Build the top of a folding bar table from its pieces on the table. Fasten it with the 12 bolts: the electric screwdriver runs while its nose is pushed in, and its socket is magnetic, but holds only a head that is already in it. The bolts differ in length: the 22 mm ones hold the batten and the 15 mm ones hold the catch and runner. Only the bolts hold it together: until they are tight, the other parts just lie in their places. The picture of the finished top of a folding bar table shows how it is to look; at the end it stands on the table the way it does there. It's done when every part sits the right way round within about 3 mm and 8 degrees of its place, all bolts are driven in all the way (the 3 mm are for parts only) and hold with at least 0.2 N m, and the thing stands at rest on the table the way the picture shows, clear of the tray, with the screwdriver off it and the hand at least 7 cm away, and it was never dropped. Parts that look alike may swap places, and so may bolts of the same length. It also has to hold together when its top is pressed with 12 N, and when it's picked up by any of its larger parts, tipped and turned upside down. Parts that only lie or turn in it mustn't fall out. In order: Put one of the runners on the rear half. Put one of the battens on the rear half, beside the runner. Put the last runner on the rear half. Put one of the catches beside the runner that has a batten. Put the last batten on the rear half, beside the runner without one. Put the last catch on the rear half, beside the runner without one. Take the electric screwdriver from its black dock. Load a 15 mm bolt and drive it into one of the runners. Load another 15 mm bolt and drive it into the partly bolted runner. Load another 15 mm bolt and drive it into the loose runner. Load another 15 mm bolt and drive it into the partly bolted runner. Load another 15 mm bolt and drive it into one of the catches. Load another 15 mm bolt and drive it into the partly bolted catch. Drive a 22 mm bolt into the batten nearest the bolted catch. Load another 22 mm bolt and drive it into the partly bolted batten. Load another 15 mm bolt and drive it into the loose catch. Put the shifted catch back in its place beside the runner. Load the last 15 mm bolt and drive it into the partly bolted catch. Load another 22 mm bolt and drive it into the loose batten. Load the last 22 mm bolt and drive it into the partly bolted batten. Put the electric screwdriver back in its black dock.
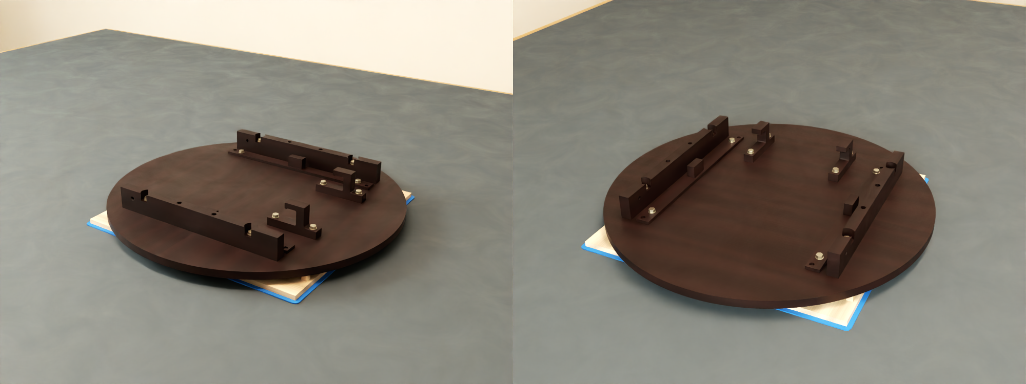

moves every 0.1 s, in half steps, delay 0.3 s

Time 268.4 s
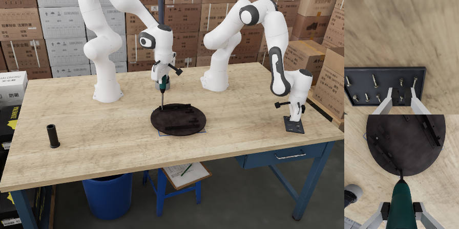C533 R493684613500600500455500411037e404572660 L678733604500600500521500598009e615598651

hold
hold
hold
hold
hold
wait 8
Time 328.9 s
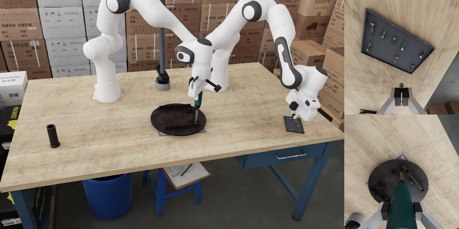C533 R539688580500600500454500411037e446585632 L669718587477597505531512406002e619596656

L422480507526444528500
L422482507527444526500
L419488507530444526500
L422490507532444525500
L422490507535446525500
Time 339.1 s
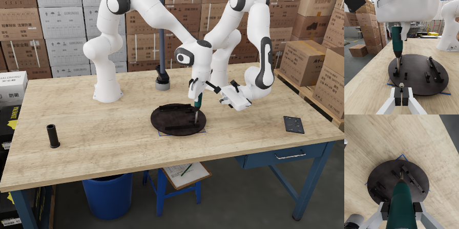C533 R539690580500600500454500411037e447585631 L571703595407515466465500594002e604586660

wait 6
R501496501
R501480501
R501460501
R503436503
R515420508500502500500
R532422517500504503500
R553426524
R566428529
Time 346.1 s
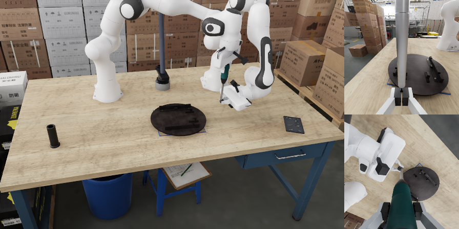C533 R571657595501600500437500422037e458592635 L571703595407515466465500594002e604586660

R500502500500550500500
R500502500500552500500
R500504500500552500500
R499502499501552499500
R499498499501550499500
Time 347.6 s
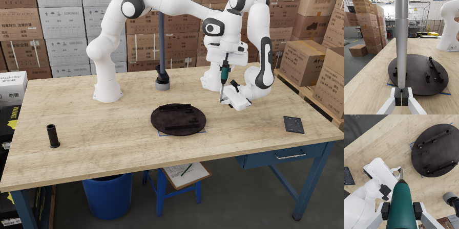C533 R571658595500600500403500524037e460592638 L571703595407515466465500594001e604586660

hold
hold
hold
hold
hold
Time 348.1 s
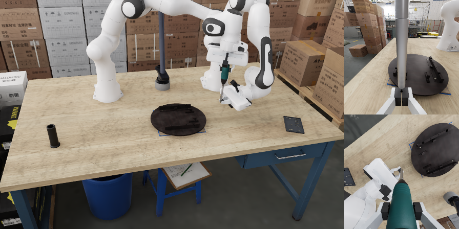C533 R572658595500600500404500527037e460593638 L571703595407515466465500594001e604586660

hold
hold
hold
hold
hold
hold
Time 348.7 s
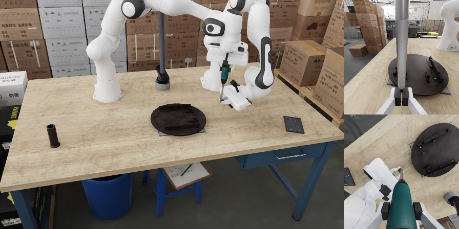C533 R572658595500600500404500526037e460593638 L571703595407515466465500594002e604586660

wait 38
L500500500500500500515
L500500500500500500508
hold
hold
L506500503
L520498509500500497500
R497498497500496500500 L542500513500500489500
R488502493500486500500 L567504514501502475500
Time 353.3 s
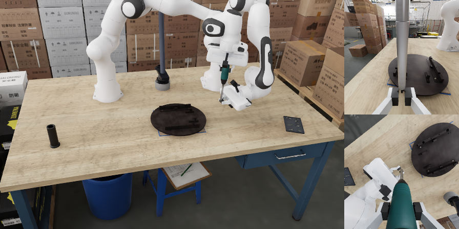C533 R572658595500600500404500526037e460593638 L571703595407515466465500594009e604586660

R469510485503474500500 L589510513503506462500
R444522476503462500500 L604510509503508453500
R423532468504450502500 L610512506503508451500
R412530462503444503500 L610514504502510449500
R404526459503444503500 L609518502503512451500
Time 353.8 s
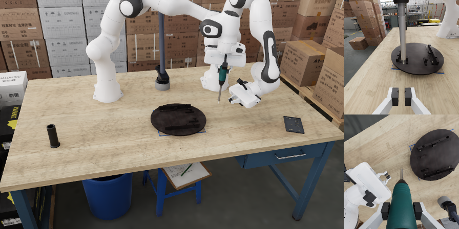C533 R567660593500600501401500513037e458591638 L587704598411534468468506595009e603583665

R398522461503444500500 L610518498503514451500
R395518464503444500500 L612518499504514452500
R398512467501446501500 L612518499504514452500
R399508468500448500500 L610516498506514453500
R398508473500450500500 L610516498506514456500
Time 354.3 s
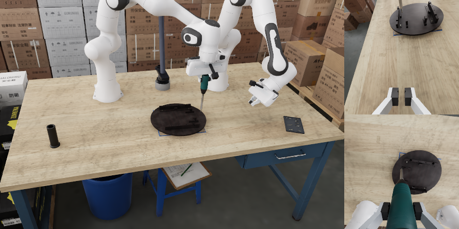C533 R546667584499600503406500467037e444583637 L613708599428566476481515597009e603581670

R395510475499452499500 L613518498504516458500
R395514475499454499500 L617518500504516461500
R403520476499460499500 L619518498505516462500
R426534485499468499500 L619520501505516465500
R453544494497476500500 L616524504505516468500
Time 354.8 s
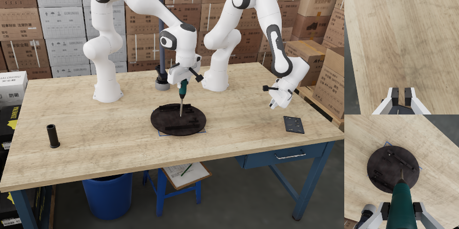C533 R516671576499600502435501424037e429576641 L646712599459591488502514599009e606583667

R480546499499488501500 L614528505505514468500
R494538500 L606536505505514470500
R500524500500500500500 L592550507505514473500
R499512499 L569560509504512477500
L537558507502508484500
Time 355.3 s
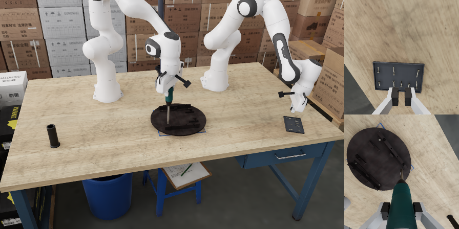C533 R502681573500600500454500411037e423574643 L676718600486599497519506598009e613590659

L514548503502504490500
L503532500500502494500
L500518500
L500506500
hold
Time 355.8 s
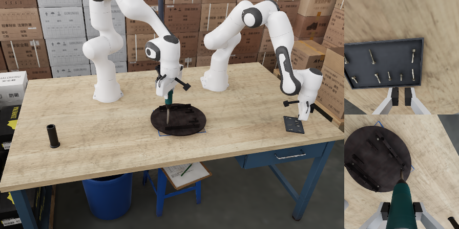C533 R502684573500600500454500411037e424575642 L688731601499600500528500596009e619600651

hold
hold
hold
hold
hold
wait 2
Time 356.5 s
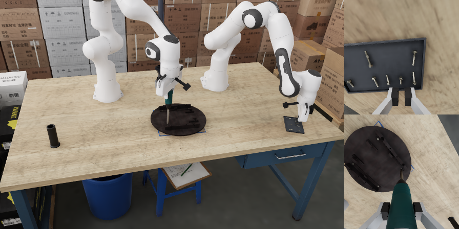C533 R502684573500600500454500411037e424575642 L688732601500600500528500596009e619602650

L500500500
hold
hold
hold
hold
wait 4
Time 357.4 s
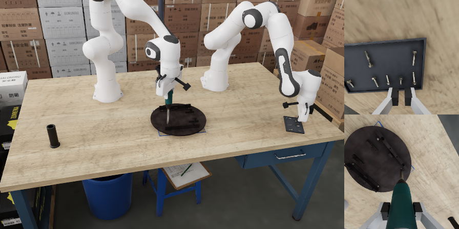C533 R502684573500600500454500411037e424575642 L688732601500600500528500596009e619602650

hold
hold
hold
hold
hold
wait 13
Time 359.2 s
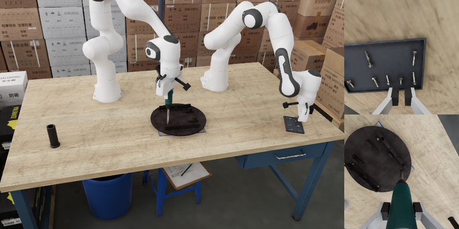C533 R502684573500600500454500411037e424575642 L688732601500600500528500596009e619602650

hold
hold
hold
hold
hold
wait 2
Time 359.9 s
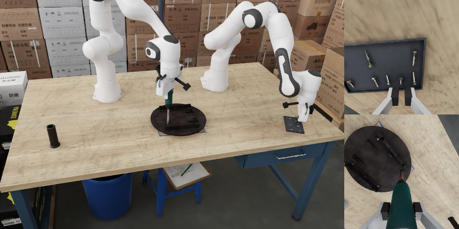C533 R502684573500600500454500411037e424575642 L688732601500600500528500596009e619602650

hold
hold
hold
hold
hold
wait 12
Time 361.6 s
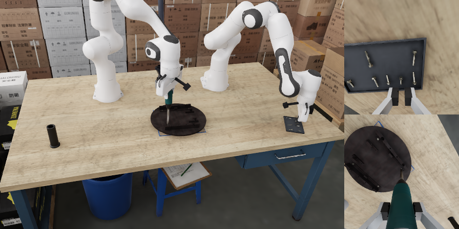C533 R502684573500600500454500411037e424575642 L688732601500600500528500596009e619602650

hold
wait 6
R500500500 L499506499
R497504497 L499512499
R497506497 L499516499500498500500
R497506497 L500514500
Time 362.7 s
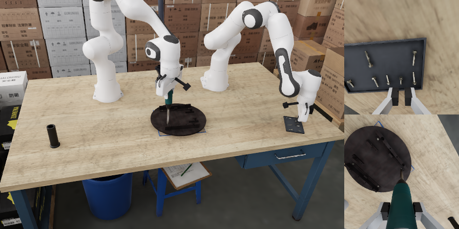C533 R502684573500600500454500411037e424575642 L688732601500600500528500596009e619602650

L499510499
R499502499 L500508500
R500500500
L500504500
R500500500
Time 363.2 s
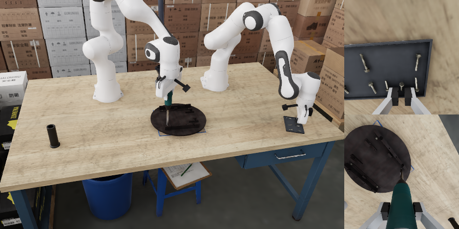C533 R501685572500600500454500411037e425575641 L688736601500600500527500596009e620604649

hold
R500502500
R500502500
R500502500
hold
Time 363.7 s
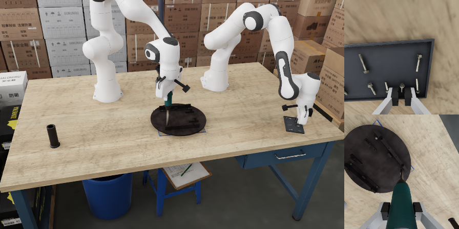C533 R501686572500600500454500411037e425575641 L688736601500600500527500596009e621604648

hold
hold
hold
hold
hold
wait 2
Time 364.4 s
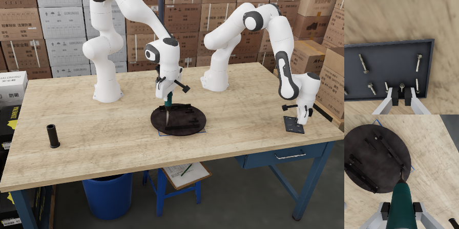C533 R501687572500600500454500411037e425575641 L688736601500600500527500596009e621604648

hold
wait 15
L500500500500500500491
R501500501
R501502501
R501504501
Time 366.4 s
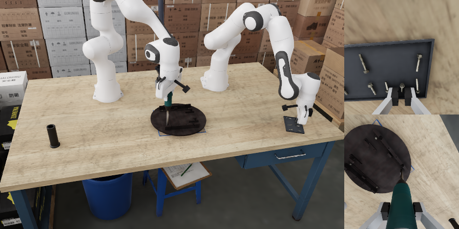C533 R501687572500600500454500411037e425575641 L688736601500600500527500596009e621604648

R499502501
R499502501
hold
R500502500
hold
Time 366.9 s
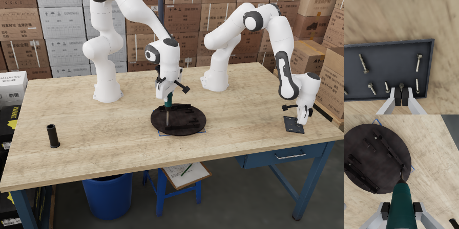C533 R501688573500600500454500411037e426575640 L688736601500600500527500596002e621604648

R501502499
R501502499
hold
hold
hold
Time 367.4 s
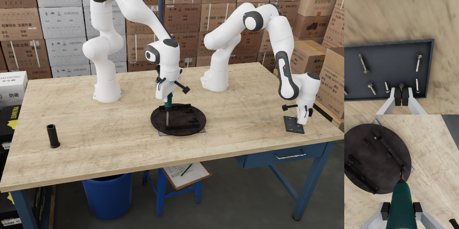C533 R501688573500600500454500411037e426575640 L688736601500600500527500596002e621604648

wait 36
L500488500
R500504500 L500470500
R500506500 L490450498498496504500
R500508500 L475438499498492510500
R500508500 L448432500498488516500
R500508500 L418436500498486521500
R499508499 L397448498496484525500
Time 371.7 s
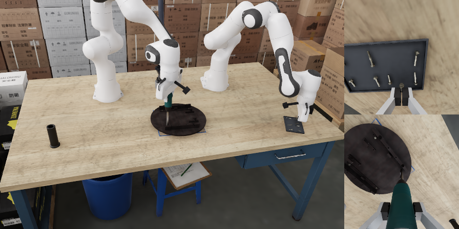C533 R501688573500600500454500411037e426575640 L687731601499600499526501597002e619601651

L388460498496484525500
L387472496496484528500
L386480495496484531500
L386484492496484534500
L386486492495484535500
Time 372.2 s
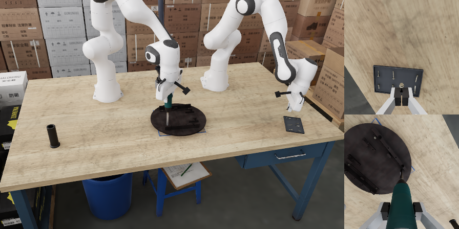C533 R501689572500600501454500411037e427576640 L669717601485599495514507599002e609587661

R499508499 L383486495495486538500
L381488499494486541500
L380488497493486542500
L381490496494486544500
L380490492494486547500
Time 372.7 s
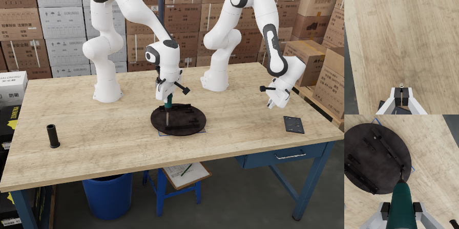C533 R501689572500600501454501411037e427576640 L637712599457589486495513599002e603582668

L380490489496488548500
L381486490494488549500
R500504500 L386482495494490552500
L391482495494490552500
L394484492495492554500
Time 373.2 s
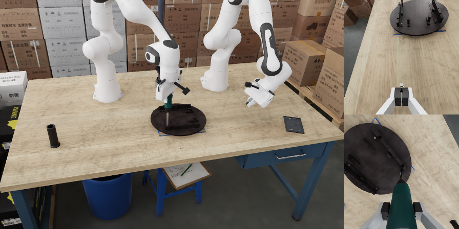C533 R501689572500600501454501411037e427576640 L605709598429566475477512597002e600580670

L413486491496494548500
R500506500 L438490492495496538500
R500508500 L462492495495498527500
L476496495498498518500
L489498497500498511500
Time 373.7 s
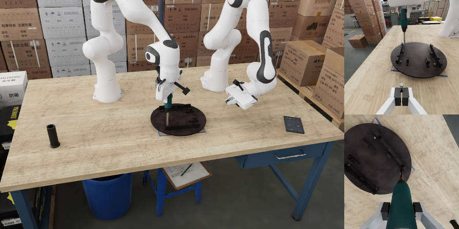C533 R501689572500600501454501411037e427576640 L580705596411532467467504594002e601583664

R499506501
hold
R497506500
R499508499
hold
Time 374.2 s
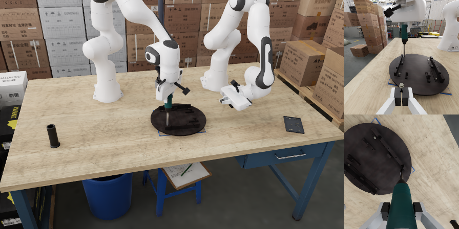C533 R501689572500600501454501411037e427576640 L572703595408515465464500593002e603586660

hold
R499506501
hold
hold
hold
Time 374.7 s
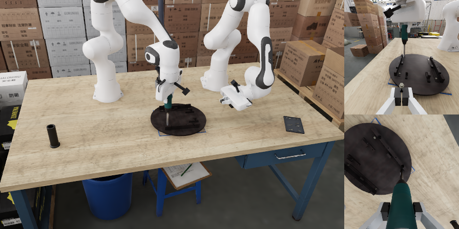C533 R501690572500600501454501411037e427576639 L572703595408515465464500593002e603586660

R499508501
hold
hold
R500506500
hold
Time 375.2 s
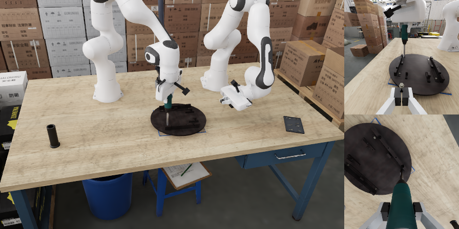C533 R501690572500600501454501411037e427576640 L572703595408515465464500593002e603586660

hold
R497508500
hold
hold
R499506501
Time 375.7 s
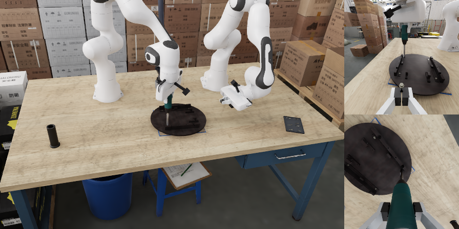C533 R501690572500600501454500411037e427576639 L572703595408515465464500593002e603586660

hold
hold
hold
hold
hold
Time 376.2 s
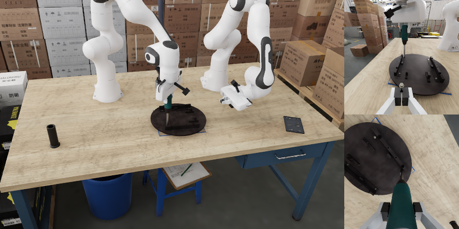C533 R501690573500600500455500411037e427576639 L572703595408515465464500593002e603586660

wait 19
R499506501
R499492501
R499474501
R501454501
R510440502501498501500
R537442507
R569454515503496500500
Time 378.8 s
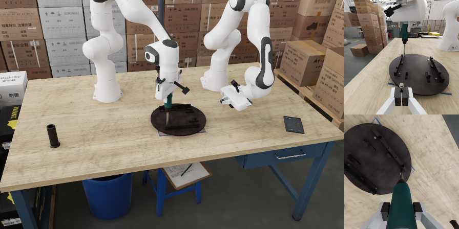C533 R501688573500600500454500411037e426575640 L572703595408515465464500593002e603586660

R595462526504496502500
R605466530501496501500
R606462532500496500500
R602458530
R598452529 L500500500
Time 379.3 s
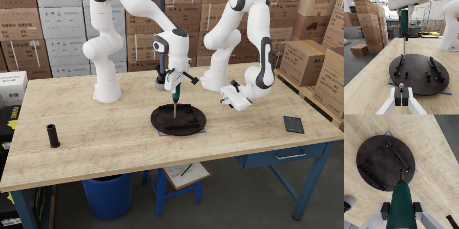C533 R513676576499600502456502410037e427575641 L572703595408515465464500593002e603586660

R598450532e551520496
R598446534
R595442534
R594440530499502499500
R594442530499502499500
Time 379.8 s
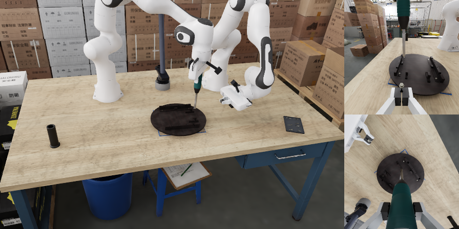C533 R540665584499600503457502410037e440580638 L572703595408515465464500593002e603586660

R588448530499502499500
R580456529497504497500
R556478522
R529506511
R510518502
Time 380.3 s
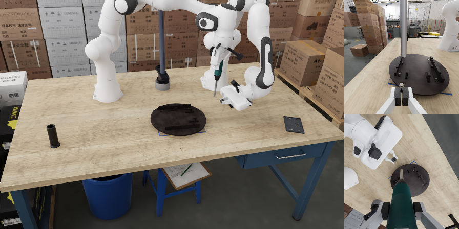C533 R562651591499600502456501410037e454588636 L572703595408515465464500593002e603586660

R503516503500500500500
hold
hold
hold
hold
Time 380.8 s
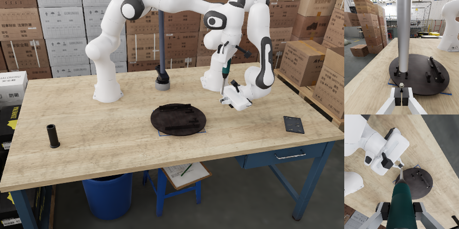C533 R572650595500600501455501411037e460593636 L572703595408515465464500593002e603586660

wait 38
R500502497
R502512496
R502522496
R501526499
R500522500
R500518500
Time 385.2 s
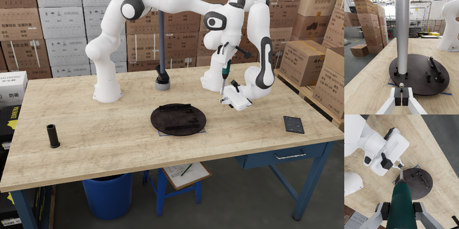C533 R572651595500600501455500411037e460593636 L572703595408515465464500593002e603586660

R500510500
R499506499500502500500
R500502497500506500500
R499500499500514500500
R499500501500522500500
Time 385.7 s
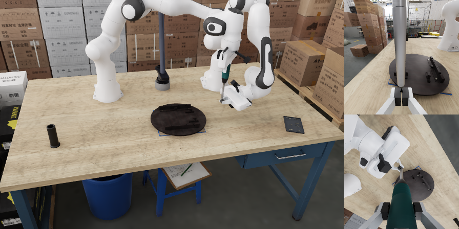C533 R572657595500600501455500411037e460593636 L572703595408515465464500593002e603586660

R500500503500530500500
R501500501500538500500
R503500500500546500500
R500500500500550500500 L500498500
R499502499500552500500
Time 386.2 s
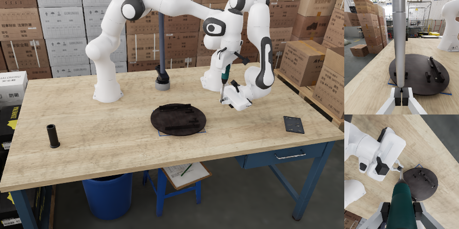C533 R572657595500600500441500419037e460593636 L572703595408515465464500593002e603586660

R497502500500552500500
R499502499500550500500
R500502500500550500500
R500500500499550501500
R500500500499550501500
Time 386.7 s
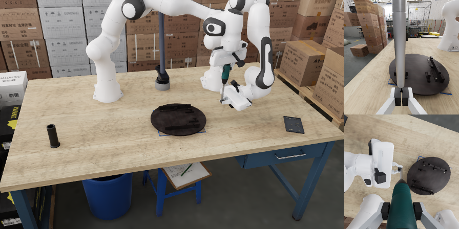C533 R572657594500600501411501454037e461593637 L572703595408515465464500593002e603586660

R500502500500552500500
R500502500500552500500
R501502501500550500500
R500504500500542500500
R500504500500516500500
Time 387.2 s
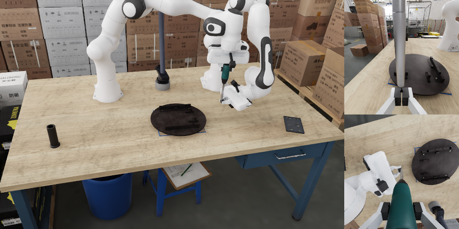C533 R572657594500600501400500500037e461593638 L572703595408515465464500593002e603586660

R500506500500492500500
hold
hold
R500504500500502500500
R501502501499504499500
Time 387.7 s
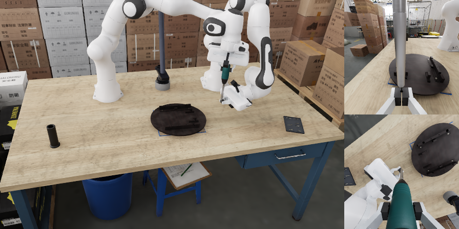C533 R572658595500600501403499525037e461594639 L572704595408515465464500593001e603586660

R501502501499504499500
hold
hold
hold
hold
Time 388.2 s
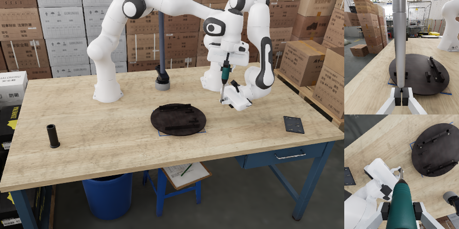C533 R572658595500600500404500526037e461593639 L572703595408515465464500593002e603586660

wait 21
R500502500
R501498501500500500500
R501496501
hold
R500500500
R500502500
R500502500500492500500
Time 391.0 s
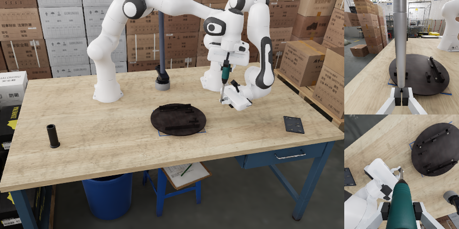C533 R572657595499600500404499527037e462594639 L572703595408515465464500593002e603586660

R499500501500484500500
R499500501500474500500
R500500500501466499500
R501502499500458500500
R501502499500452500500
R500502497500450500500
